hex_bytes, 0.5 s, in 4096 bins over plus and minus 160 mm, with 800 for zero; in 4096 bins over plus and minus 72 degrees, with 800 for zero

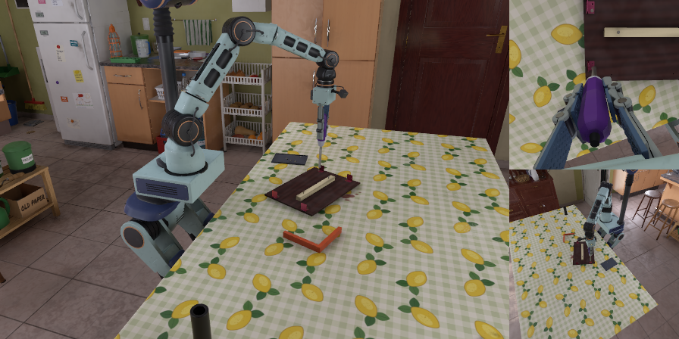R 250 547 1455, -2 100 -4, -48 -4 -88, 28. Base. Camera 726, -1 43 90, 100 3 0

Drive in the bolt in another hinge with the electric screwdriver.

78B84D87486E840805FD3800800800
